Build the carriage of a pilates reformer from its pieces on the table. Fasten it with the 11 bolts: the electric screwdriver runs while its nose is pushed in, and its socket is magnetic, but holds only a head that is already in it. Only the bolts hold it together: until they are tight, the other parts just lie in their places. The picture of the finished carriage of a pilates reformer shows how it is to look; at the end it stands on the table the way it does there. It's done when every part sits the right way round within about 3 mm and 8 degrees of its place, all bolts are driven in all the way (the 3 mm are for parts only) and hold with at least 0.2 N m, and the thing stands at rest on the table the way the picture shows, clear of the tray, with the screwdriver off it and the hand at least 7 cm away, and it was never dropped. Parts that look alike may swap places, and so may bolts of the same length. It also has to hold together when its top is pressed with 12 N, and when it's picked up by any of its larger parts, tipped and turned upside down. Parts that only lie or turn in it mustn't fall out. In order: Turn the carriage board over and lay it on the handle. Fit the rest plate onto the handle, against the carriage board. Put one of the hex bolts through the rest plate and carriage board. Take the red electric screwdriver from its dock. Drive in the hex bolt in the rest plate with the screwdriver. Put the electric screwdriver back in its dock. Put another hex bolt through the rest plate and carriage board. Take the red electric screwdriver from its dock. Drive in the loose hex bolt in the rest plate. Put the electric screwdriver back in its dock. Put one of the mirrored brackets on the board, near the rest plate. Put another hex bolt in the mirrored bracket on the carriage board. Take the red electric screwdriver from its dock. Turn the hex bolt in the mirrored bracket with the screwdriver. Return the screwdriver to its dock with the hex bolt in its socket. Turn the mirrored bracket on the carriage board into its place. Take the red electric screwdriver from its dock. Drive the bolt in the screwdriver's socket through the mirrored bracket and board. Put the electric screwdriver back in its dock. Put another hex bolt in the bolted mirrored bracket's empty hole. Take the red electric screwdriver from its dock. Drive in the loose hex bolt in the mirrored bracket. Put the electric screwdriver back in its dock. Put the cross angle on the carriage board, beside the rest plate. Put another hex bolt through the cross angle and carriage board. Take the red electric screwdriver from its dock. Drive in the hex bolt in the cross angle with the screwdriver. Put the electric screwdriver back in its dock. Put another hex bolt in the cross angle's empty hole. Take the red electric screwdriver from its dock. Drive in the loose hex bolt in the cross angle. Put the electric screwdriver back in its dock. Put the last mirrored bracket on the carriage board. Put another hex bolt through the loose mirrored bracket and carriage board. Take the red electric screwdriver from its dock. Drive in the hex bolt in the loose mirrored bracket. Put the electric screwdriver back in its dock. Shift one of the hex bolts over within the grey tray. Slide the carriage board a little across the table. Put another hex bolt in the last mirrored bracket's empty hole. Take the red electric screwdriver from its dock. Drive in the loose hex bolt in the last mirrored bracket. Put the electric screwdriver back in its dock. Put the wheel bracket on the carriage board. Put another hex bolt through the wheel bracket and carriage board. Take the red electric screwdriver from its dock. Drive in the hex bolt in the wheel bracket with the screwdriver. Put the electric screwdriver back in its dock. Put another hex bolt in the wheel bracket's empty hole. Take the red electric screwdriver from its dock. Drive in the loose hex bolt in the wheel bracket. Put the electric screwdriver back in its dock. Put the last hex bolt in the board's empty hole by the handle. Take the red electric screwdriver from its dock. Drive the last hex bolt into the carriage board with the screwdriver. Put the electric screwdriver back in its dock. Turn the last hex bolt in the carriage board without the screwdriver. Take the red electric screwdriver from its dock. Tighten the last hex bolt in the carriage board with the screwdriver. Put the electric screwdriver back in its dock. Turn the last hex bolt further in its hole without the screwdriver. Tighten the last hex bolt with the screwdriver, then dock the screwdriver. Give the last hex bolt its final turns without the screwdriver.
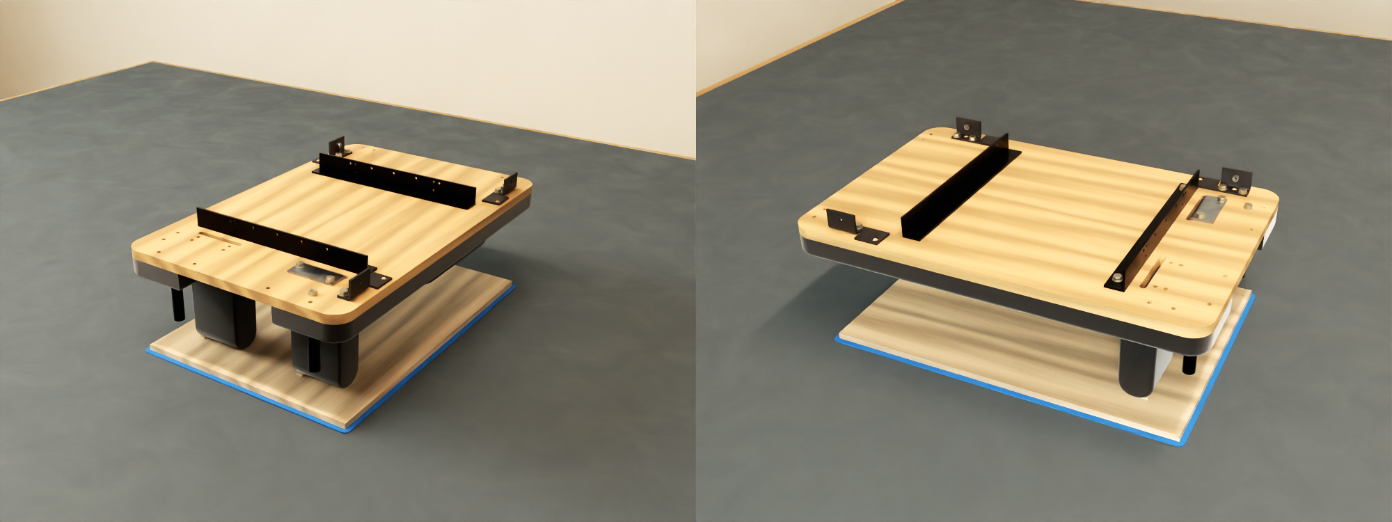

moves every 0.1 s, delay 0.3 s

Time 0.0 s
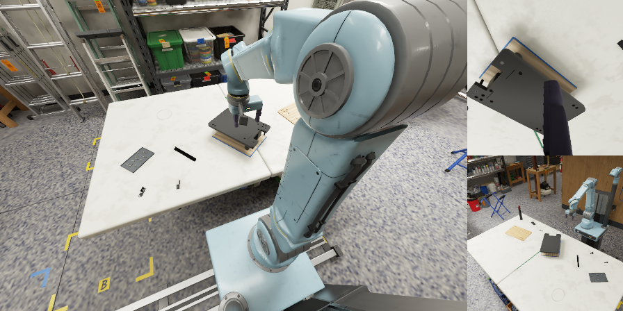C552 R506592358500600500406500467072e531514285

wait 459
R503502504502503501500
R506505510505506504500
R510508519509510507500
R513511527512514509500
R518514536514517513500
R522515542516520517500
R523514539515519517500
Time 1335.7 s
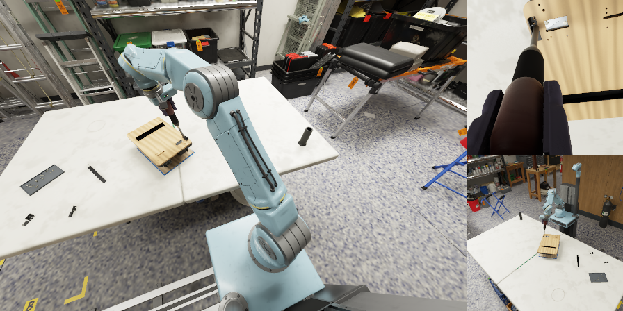C552 R433599385511599505432512427034e490544330

hold
hold
hold
hold
hold
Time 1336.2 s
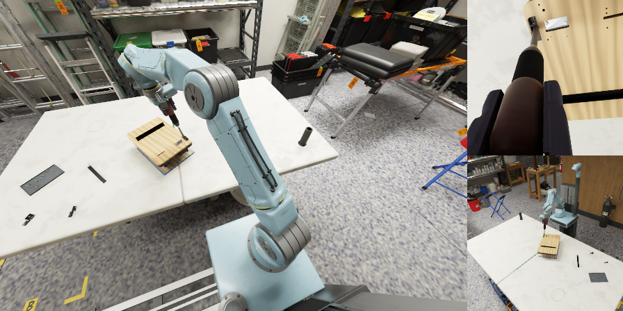C552 R433599385511599506432512427034e490544330

hold
hold
hold
hold
hold
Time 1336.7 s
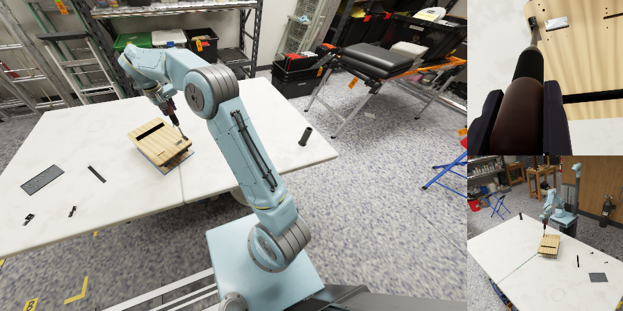C552 R433599385511599506432512427034e490544330

hold
hold
hold
hold
hold
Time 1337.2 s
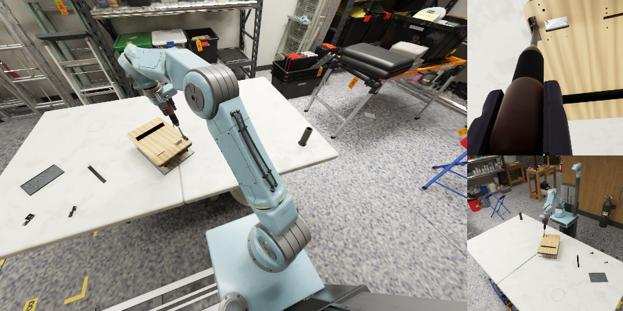C552 R433599385511599505432512427034e490544330

hold
hold
hold
hold
hold
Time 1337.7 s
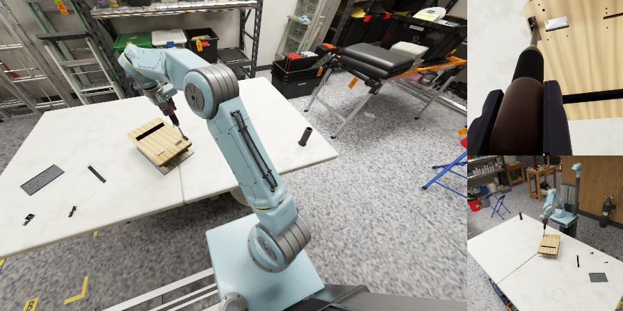C552 R433599385511599505432512427034e490544330

hold
hold
hold
hold
hold
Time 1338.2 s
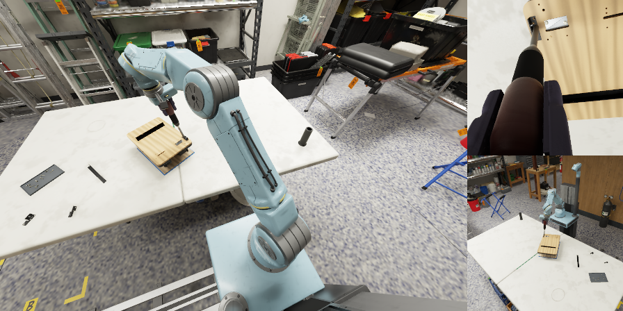C552 R433599385511599505432512427034e490544330

hold
hold
hold
hold
hold
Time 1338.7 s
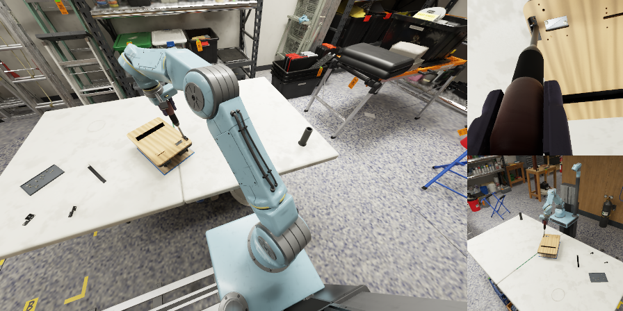C552 R433599385511599505432512427034e490544330

hold
hold
hold
hold
hold
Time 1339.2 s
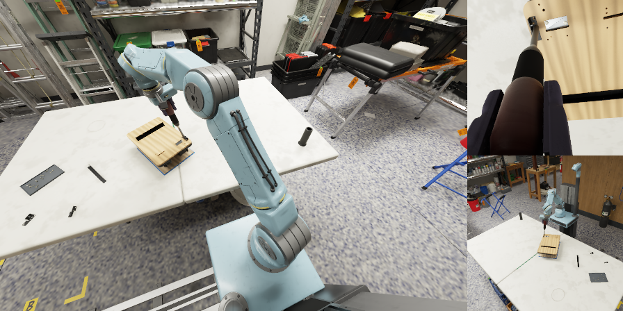C552 R433599385511599505432512427034e490544330

hold
hold
hold
hold
hold
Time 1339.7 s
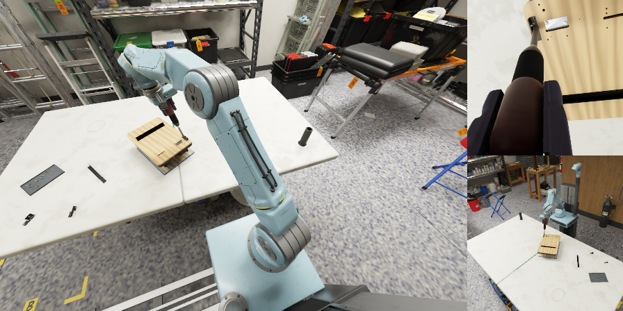C552 R433599385511599505432512427034e490544330

hold
hold
hold
hold
hold
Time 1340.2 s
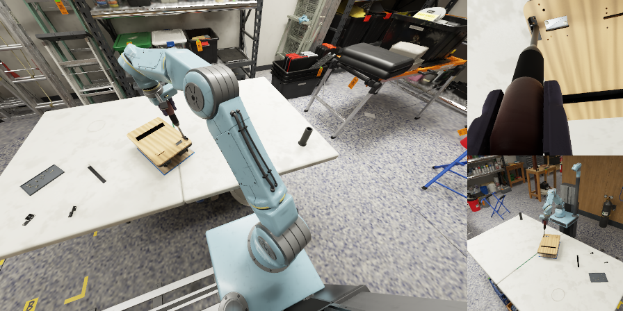C552 R433599385511599505432512427034e490544330

hold
hold
hold
hold
hold
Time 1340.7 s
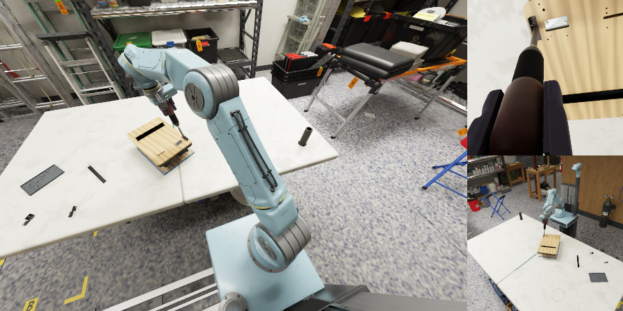C552 R433599385511599505432512427034e490544330

hold
hold
hold
hold
hold
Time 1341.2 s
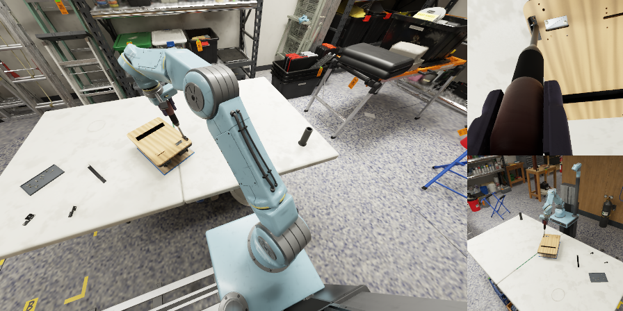C552 R433599385511599506432512427034e490544330

hold
hold
hold
hold
hold
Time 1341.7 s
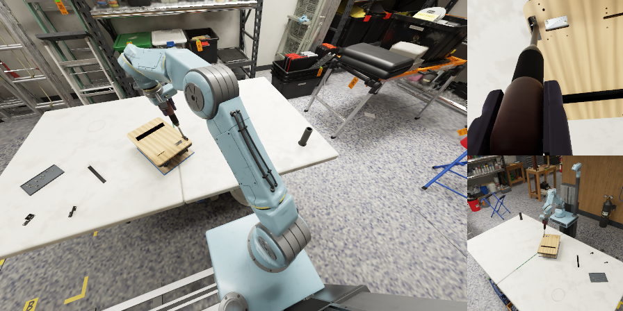C552 R433599385511599506432512427034e490544330

hold
hold
hold
hold
hold
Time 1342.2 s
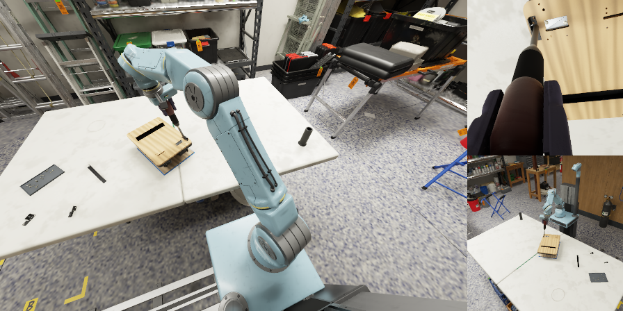C552 R433599385511599506432512427034e490544330

hold
hold
hold
hold
hold
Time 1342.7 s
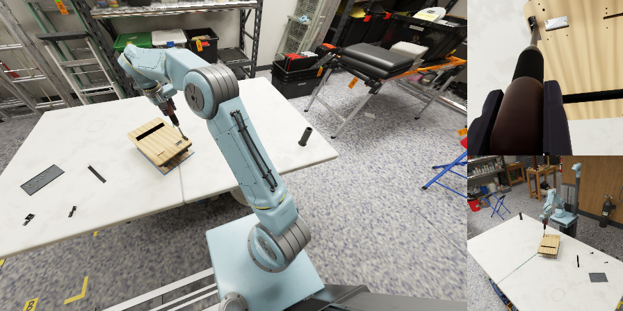C552 R433599385511599505432512427034e490544330

hold
hold
hold
hold
hold
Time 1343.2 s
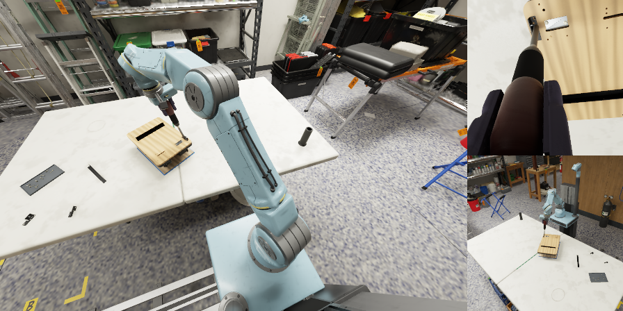C552 R433599385511599505432512427034e490544330

hold
hold
hold
hold
hold
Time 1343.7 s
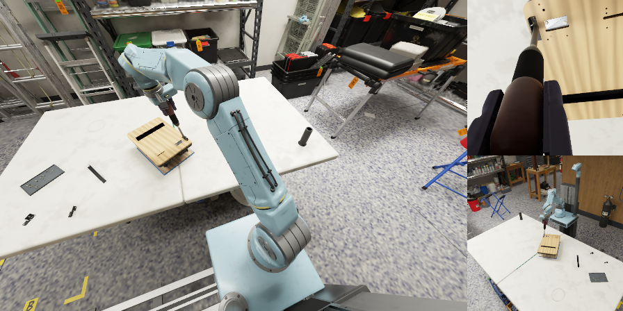C552 R433599385511599505432511427034e490544330

hold
hold
hold
hold
hold
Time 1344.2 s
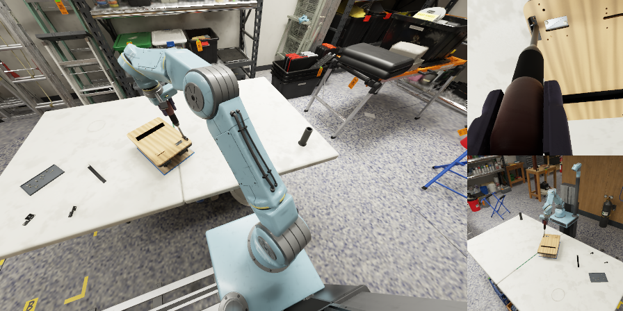C552 R433599385511599505432512427034e490544330

hold
hold
hold
hold
hold
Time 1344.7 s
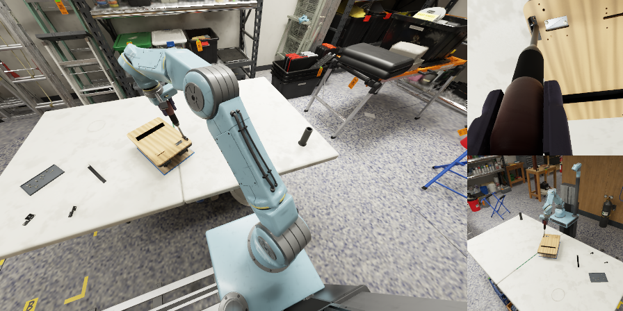C552 R433599385511599505432512427034e490544330

hold
hold
hold
hold
hold
